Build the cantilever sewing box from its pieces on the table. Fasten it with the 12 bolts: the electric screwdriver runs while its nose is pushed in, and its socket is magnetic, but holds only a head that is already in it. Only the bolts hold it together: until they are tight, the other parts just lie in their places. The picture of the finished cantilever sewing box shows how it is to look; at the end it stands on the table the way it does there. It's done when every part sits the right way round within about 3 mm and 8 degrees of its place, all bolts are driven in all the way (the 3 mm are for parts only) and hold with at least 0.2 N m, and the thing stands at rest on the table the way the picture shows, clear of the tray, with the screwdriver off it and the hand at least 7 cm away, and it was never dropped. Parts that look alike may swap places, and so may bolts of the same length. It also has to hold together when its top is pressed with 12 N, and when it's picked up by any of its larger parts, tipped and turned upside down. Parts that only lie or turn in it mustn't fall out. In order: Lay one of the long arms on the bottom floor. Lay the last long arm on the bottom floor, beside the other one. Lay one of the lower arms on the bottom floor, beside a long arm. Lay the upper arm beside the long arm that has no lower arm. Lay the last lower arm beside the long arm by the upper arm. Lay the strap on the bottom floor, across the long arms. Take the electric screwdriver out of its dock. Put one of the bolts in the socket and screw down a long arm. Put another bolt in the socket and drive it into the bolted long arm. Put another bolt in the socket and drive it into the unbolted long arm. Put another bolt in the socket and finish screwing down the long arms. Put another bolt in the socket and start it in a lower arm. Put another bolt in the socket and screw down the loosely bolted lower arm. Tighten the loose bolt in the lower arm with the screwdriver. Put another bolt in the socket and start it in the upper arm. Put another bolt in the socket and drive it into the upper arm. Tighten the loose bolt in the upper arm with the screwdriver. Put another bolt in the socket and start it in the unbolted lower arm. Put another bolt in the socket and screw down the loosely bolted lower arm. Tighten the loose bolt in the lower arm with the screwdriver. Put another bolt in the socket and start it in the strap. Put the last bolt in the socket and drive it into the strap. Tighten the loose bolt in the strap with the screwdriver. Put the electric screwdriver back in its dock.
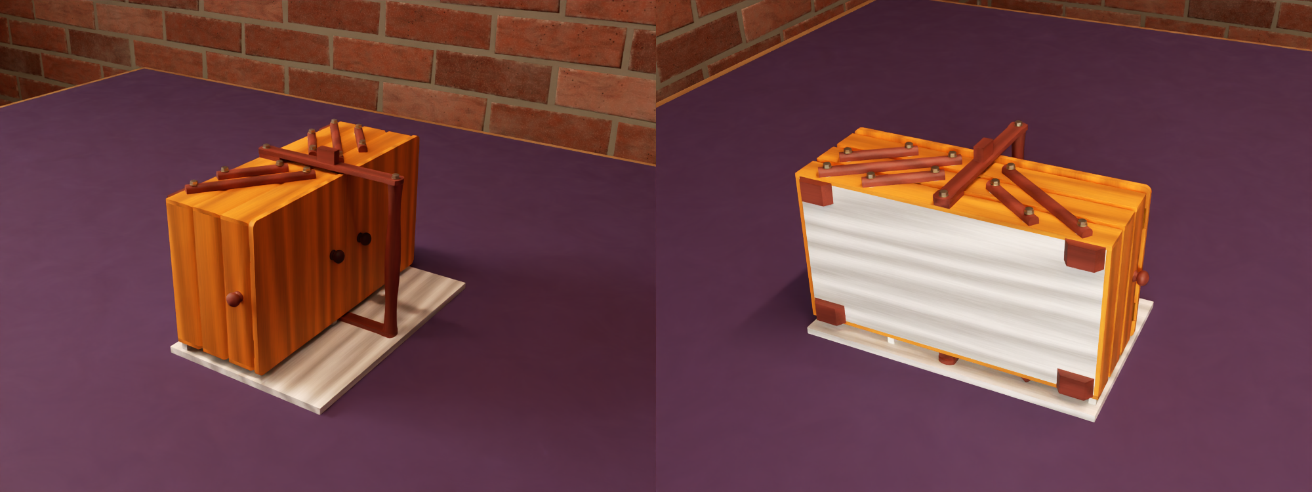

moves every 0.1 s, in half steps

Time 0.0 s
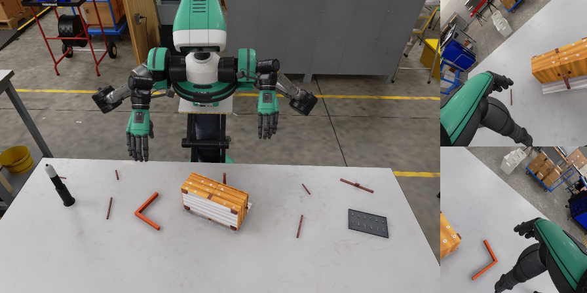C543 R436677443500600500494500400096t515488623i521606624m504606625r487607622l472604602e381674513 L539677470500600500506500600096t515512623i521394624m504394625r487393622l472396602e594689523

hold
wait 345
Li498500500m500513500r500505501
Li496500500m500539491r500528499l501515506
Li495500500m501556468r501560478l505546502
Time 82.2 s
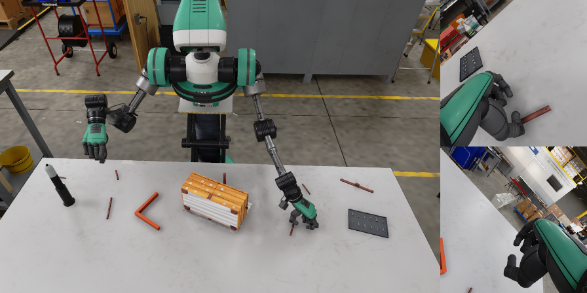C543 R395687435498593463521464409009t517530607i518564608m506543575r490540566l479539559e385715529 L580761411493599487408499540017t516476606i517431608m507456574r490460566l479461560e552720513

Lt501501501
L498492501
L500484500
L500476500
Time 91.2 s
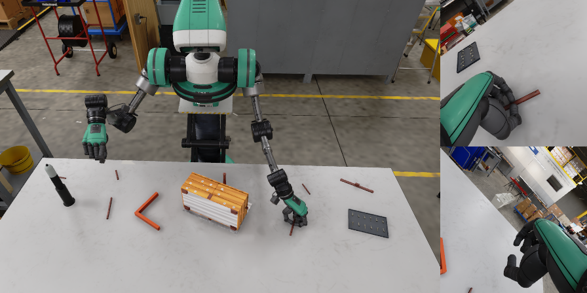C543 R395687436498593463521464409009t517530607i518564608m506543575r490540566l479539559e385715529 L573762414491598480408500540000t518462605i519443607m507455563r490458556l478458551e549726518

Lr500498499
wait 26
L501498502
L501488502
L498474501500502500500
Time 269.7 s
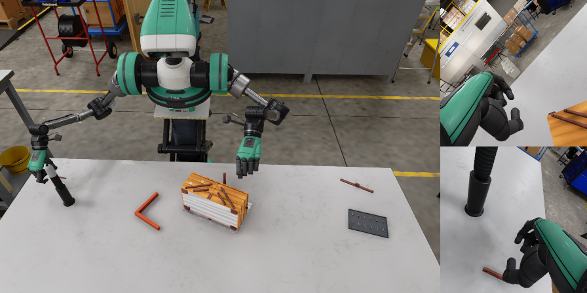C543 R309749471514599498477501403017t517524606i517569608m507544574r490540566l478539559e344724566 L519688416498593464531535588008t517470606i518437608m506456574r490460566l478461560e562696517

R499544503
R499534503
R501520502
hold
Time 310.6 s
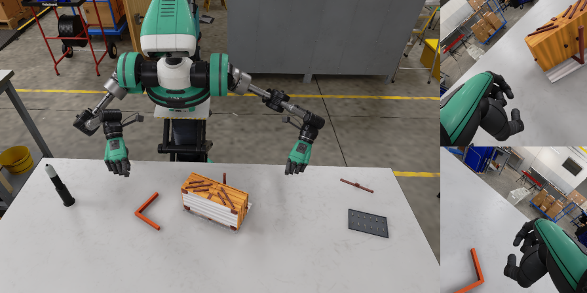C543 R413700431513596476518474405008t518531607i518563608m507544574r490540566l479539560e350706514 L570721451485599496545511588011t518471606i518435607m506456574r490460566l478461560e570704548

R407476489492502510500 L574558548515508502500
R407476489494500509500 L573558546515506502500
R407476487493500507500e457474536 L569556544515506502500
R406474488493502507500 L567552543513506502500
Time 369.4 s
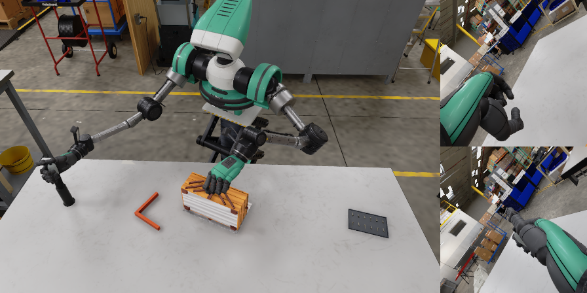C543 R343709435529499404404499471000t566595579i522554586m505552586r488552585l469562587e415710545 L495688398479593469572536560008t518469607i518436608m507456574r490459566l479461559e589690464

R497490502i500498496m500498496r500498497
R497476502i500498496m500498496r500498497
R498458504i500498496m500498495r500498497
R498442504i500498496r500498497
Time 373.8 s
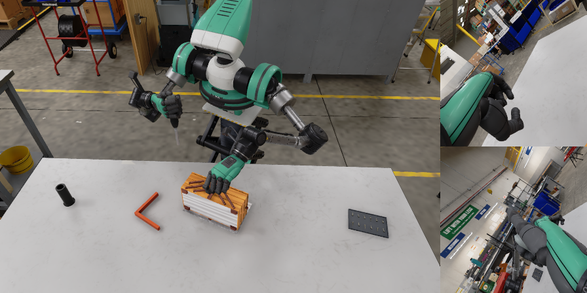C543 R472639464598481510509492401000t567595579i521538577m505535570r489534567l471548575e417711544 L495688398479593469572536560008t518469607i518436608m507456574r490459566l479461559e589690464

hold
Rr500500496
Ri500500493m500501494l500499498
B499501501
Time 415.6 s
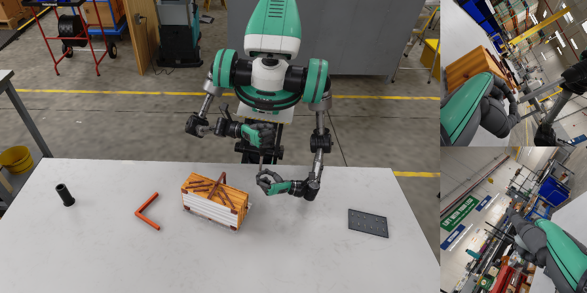C543 R552663450597481516515493401000t567595579i521537576m505533569r489532566l471545574e472725528 L537719448431482570571499570000t518459605i519447607m506455563r490457556l478458551e620738509

L500498500
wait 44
L501496502498500501500
L500492500
L500492500
hold
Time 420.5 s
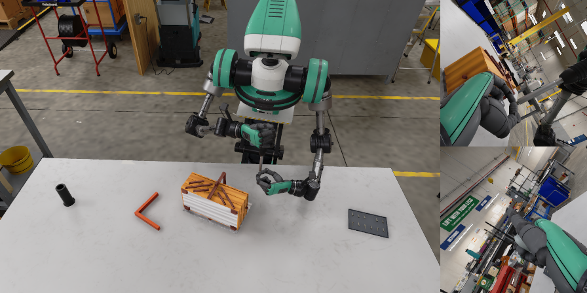C543 R552663450597481516515493401000t567595579i521537576m505533569r489532566l471545574e472725528 L537718448431482570571500570000t518459605i519447607m506455563r490457556l478458551e620737508

L501496502
hold
hold
hold
hold
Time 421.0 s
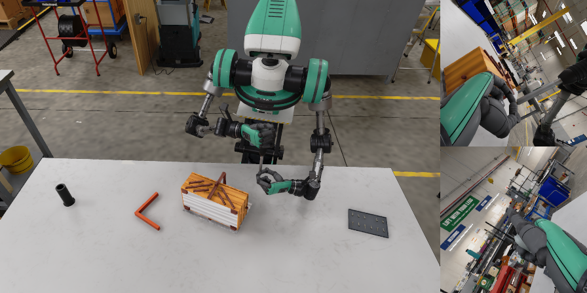C543 R552663450597481516515493401000t567595579i521537576m505533569r489532566l471545574e472725528 L537717448431482570571500570000t518459605i519447607m506455563r490457556l478458551e620738508

R500498500501500502500 L500502500
L500504500
hold
L501504502
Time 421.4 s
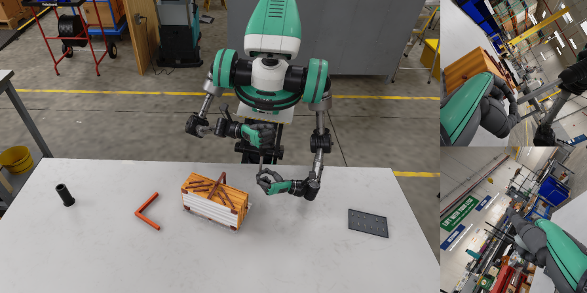C543 R552663450597481516515494401000t567595579i521537576m505533569r489532566l471545574e472725528 L537718448431482570571500570000t518459605i519447607m506455563r490457556l478458551e620738508

hold
hold
L500500500
hold
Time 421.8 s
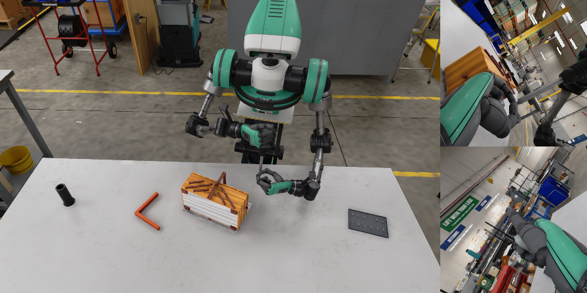C543 R552663450597481516515494401000t567595579i521537576m505533569r489532566l471545574e472725528 L538718448431482570571500570000t518459606i519447607m506455563r490457556l478458551e620738508

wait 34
R501498502
hold
Ri500501499m500502500r500502501 Lt500497499i501504498
Rr500502500 Lt500499499i500501499
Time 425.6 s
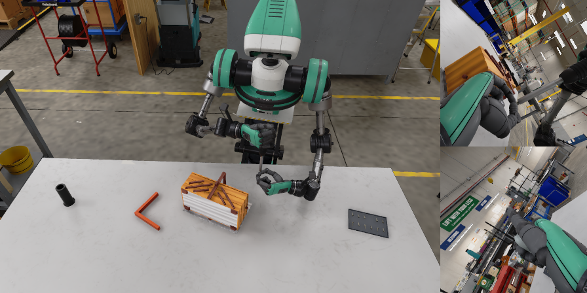C543 R552663450597481516515493401000t567595579i521537577m505533570r489533567l471545574e472725528 L537718448431482570571500570000t518460606i519447607m506455563r490457556l478458551e620738508

Ri500501497m500502498 Lt500501500i500499500
Lt500502500i500498500
Rr500502498l500499498 Lt500503500i500498500
Ri501500491m501501491r500500493l500499497 Lt500505500i499495500m500500502r500501502l500501501
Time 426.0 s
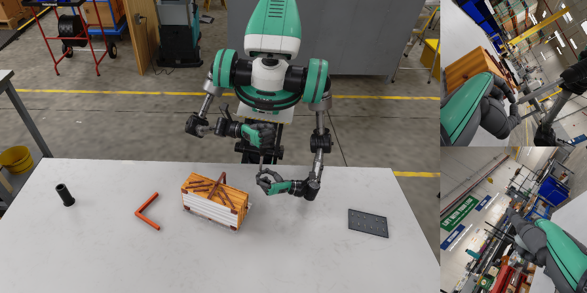C543 R552663450597481516515494401000t566595579i521537577m505534570r489533567l471545574e472725528 L538718448431482570571500570000t518462606i519445607m506455563r490457556l478458551e620738508

Lt500505500i499494500m500501506r500502504l500501504
L498500501t500504501r500504505l500501503
Lr500502506l501501505
Rm500502494r500501496l500499498 Lm500500502r500500504l500500503
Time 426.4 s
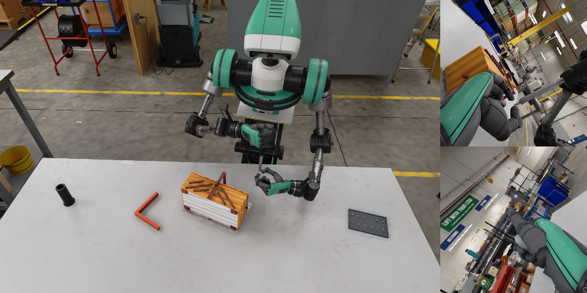C543 R552663450597481516515494401000t567595579i522536575m505532567r489532564l471544573e472725528 L537718448431482570571500570004t518466606i518439607m506456569r490460562l479460556e620738508

R500496500i500501493 L502498499m500500502r500499503l500500503
R500486500 L509500492m500500502r500500502
R496478500m500502494r500501496l500500497 L515502486499498498500m500500502r500500502l500500502
R477478498 L510506482498492489500m500500502r500500502l501501502
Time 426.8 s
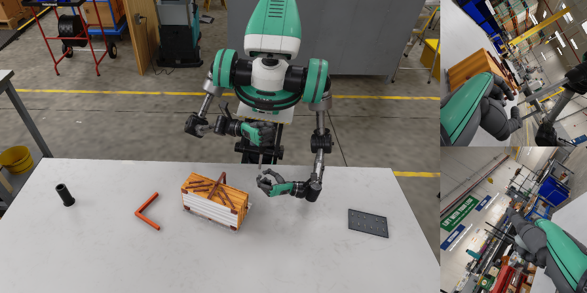C543 R551660450597481516515494401000t567595579i521536574m505532566r489532564l471543573e471724527 L539719446430483570571499571005t518467607i518439607m506456571r490460565l478460558e620737508

R455484492 L499508484496486479500m500500502
R429494487m500502494 L485508491494480468500m500500502
R413500485r500501496 L472508496492474460500m500500502
R405504483 L465508500492472456500m500500502
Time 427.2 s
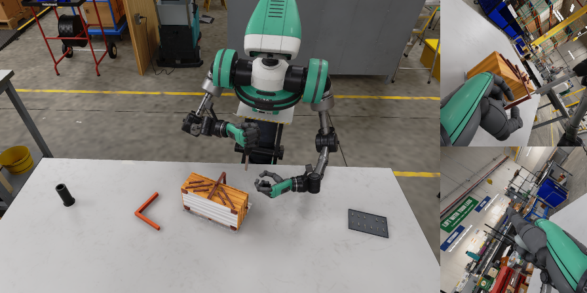C543 R536659447597481516515494401000t567595579i521536574m505532566r489531563l471543572e468723528 L535722443419504558557487581004t518467607i518439607m506457573r490460566l479461560e626736508

R405504483m500502494 L463506501493472458500
R407506482 L464506503491472459500
R407506482 L464506503491472459500
R407504482498500501500m500502494 L465506500491470459500
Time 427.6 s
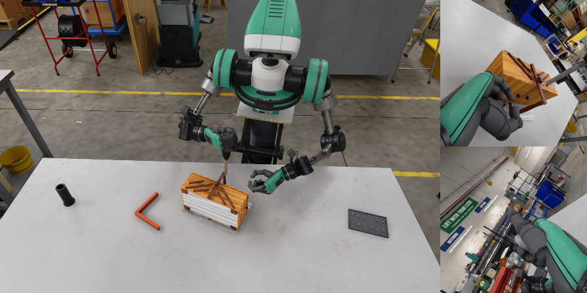C543 R516661443597481516515494401000t567595579i521536574m505532566r489531563l471543572e464721530 L527725443415532541535478591004t518467607i518439607m506457574r490460566l479461560e632733505

R413504485 L467506499492472460500
R434508489l500500498 L474504500493478469500
R457514491r500501496 L483502499495484480500
R481518495m500502494 L492502498498492489500
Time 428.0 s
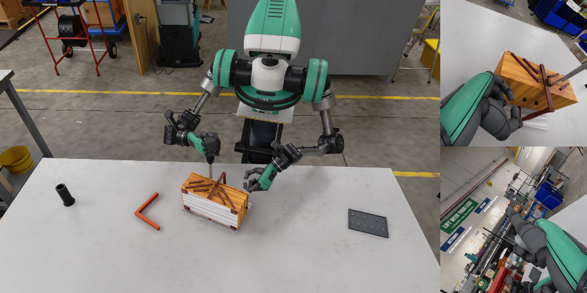C543 R503663441597482516515493401000t567595579i521536574m505532565r489531563l472543572e462719529 L522726442418550527517477596004t518467607i518439607m506457574r490460566l479461560e629732501

R494516499
R503510501
L501498502
hold
hold
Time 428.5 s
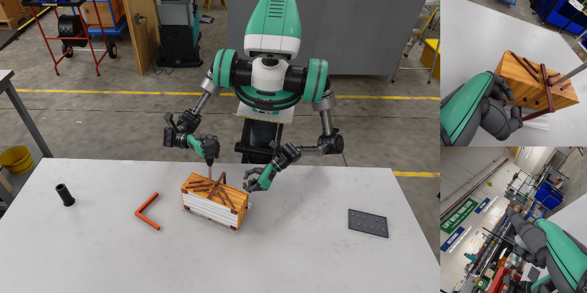C543 R503665440597481516515493401000t567595579i521535574m505532565r489531563l472543572e463720530 L522726442418551527517476596004t518467607i518439607m506457574r490460566l479461560e628732501

hold
hold
hold
hold
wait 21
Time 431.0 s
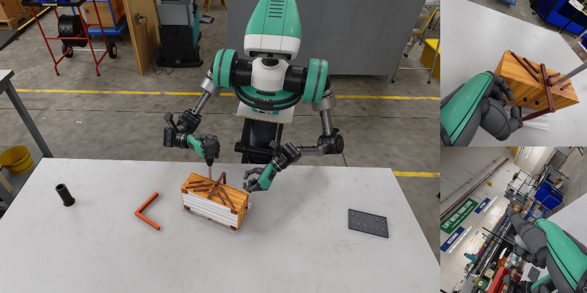C543 R503665440597482516515493401000t567595579i521535574m505532565r489531563l472543572e463720530 L522726442418551527517476596004t518467607i518439607m506457574r490460566l479461560e628732501

hold
hold
hold
hold
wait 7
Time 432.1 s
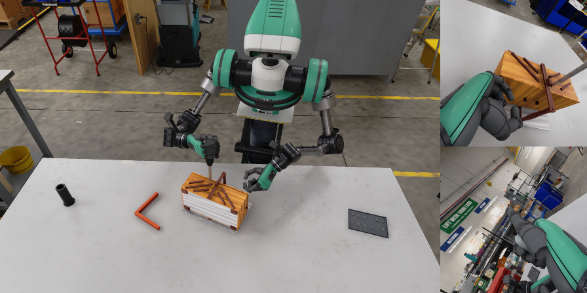C543 R503665440597482516515493401000t567595579i521535574m505532565r489531563l472543572e463720530 L522726442418551527517476596004t518467607i518439607m506457574r490460566l479461560e628732501

hold
hold
hold
hold
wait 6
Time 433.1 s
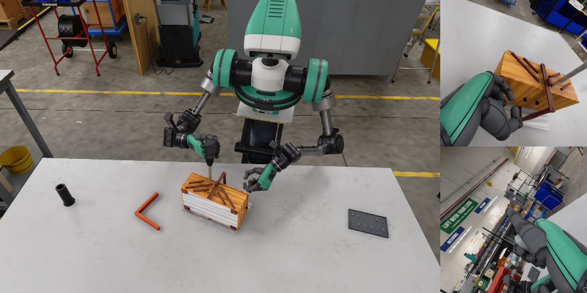C543 R503665440597482516515493401000t567595579i521535574m505532565r489531563l472543572e463720530 L522726442418551527517476596004t518467607i518439607m506457574r490460566l479461560e628732501

hold
hold
hold
hold
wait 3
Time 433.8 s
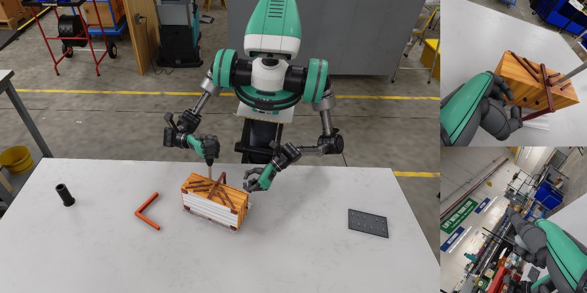C543 R503665440597482516515493401000t567595579i521535574m505532565r489531563l472543572e463720530 L522726442418551527517476596004t518467607i518439607m506457574r490460566l479461560e628732501

hold
hold
hold
hold
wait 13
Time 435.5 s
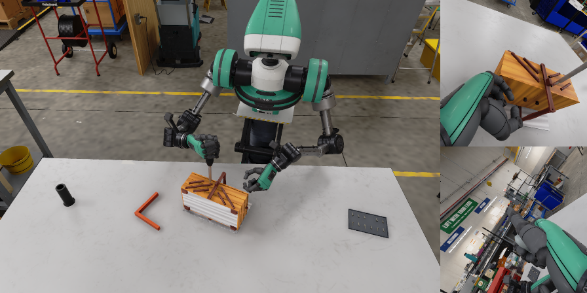C543 R503665440597482516515493401000t567595579i521535574m505532565r489531563l472543572e463720530 L522726442418551527517476596004t518467607i518439607m506457574r490460566l479461560e628732501

hold
hold
hold
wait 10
R500500500
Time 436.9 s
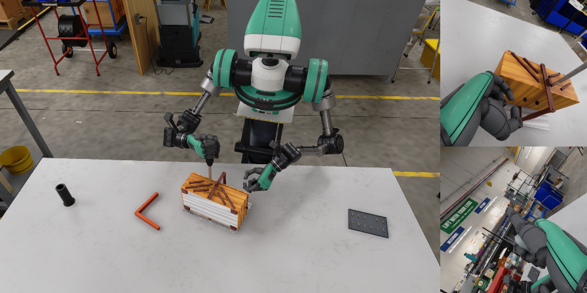C543 R503665440597482516515493401000t567595579i521535574m505532565r489531563l472543572e463720530 L522726442418551527517476596004t518467607i518439607m506457574r490460566l479461560e628732501

R502500499
R504500500
R504500500
R503502501
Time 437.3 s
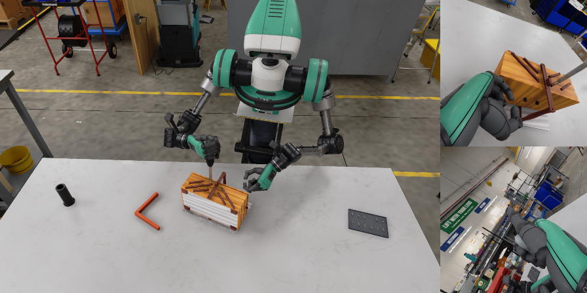C543 R504666440597482516515493401000t567595579i521535574m505532565r489531563l472543572e463720530 L522726442418551527517476596004t518467607i518439607m506457574r490460566l479461560e628732501

hold
hold
hold
R502498499
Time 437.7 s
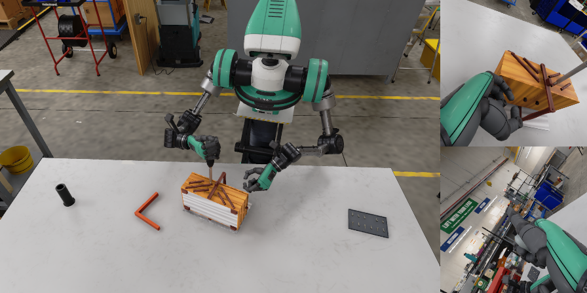C543 R504666440597481516515493401000t567595579i521535574m505532565r489531563l472543572e463720530 L522726442418551527517476596004t518467607i518439607m506457574r490460566l479461560e628732501

hold
hold
hold
hold
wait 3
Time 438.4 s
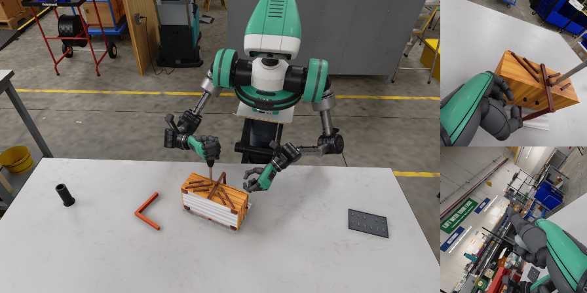C543 R504666440597482516515493401000t567595579i521535574m505532565r489531563l472543572e463720529 L522726442418551527517476596004t518467607i518439607m506457574r490460566l479461560e628732501

hold
hold
hold
R501498502
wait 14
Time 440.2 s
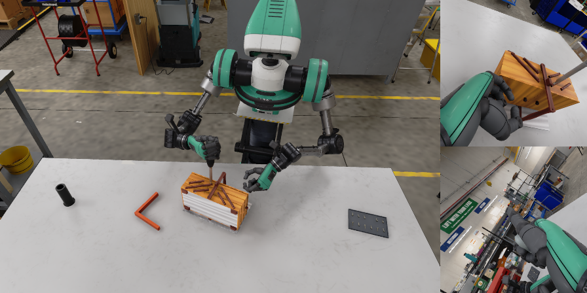C543 R504666440597482516515493401000t567595579i521535574m505532565r489531563l472543572e463720530 L522726442418551527517476596004t518467607i518439607m506457574r490460566l479461560e628732501

hold
hold
hold
hold
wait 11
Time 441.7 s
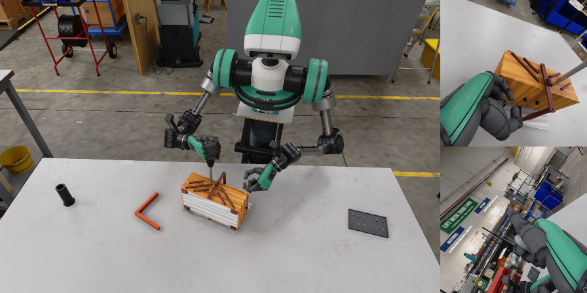C543 R504666440597482516515493401000t567595579i521535574m505532565r489531563l472543572e463720530 L522726442418551527517476596004t518467607i518439607m506457574r490460566l479461560e628732501

hold
hold
hold
hold
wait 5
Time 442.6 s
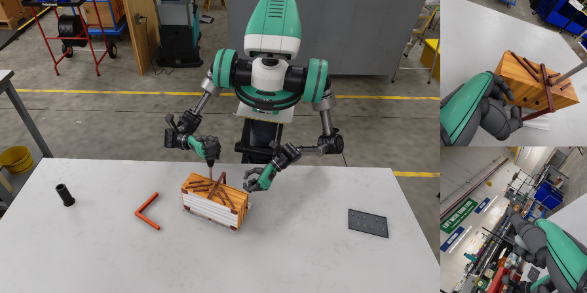C543 R504666440597482516515493401000t567595579i521535574m505532565r489531563l472543572e463720530 L522726442418551527517476596004t518467607i518439607m506457574r490460566l479461560e628732501

hold
R499502503
R497506502
hold
hold
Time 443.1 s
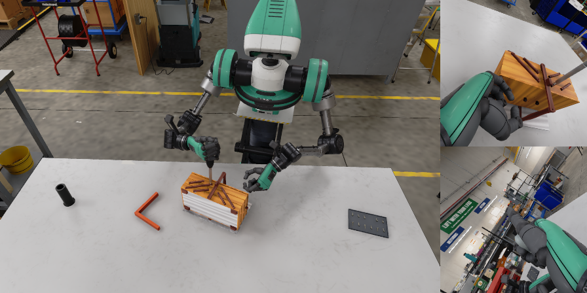C543 R504667440597481516515493401000t567595579i521535574m505532565r489531563l472543572e463720530 L522726442418551527517476596004t518467607i518439607m506457574r490460566l479461560e628732501

R503498501
R503500501
hold
Rr500501496
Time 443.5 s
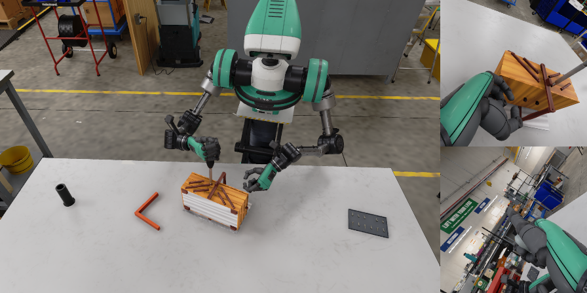C543 R504667440597481516515493401000t567595579i521535574m505532565r489531563l472543572e463720530 L522726442418551527517476596004t518467607i518439607m506457574r490460566l479461560e628732501

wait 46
R501498502
R501500502
R501502502
R501502502
R501502502
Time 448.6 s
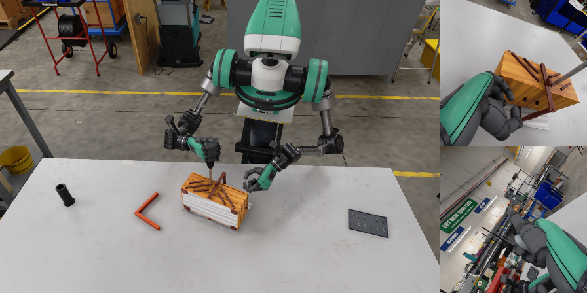C543 R504668440597482516515493401000t567595579i521535574m505532565r489531563l472543572e463721530 L522726442418551527517476596004t518467607i518439607m506457574r490460566l479461560e628732501

hold
R503502501
hold
hold
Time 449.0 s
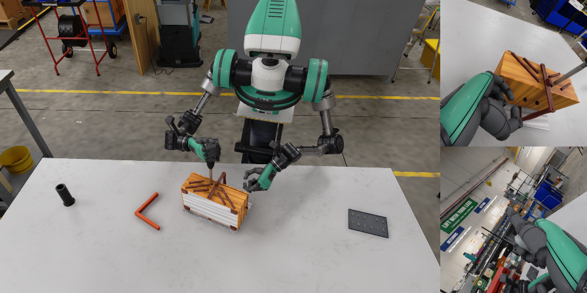C543 R504669440597482516515493401000t567595579i521535574m505532565r489531563l472543572e464721530 L522726442418551527517476596004t518467607i518439607m506457574r490460566l479461560e628732501

R498500501l500500498
hold
hold
R501500502
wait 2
R500500500
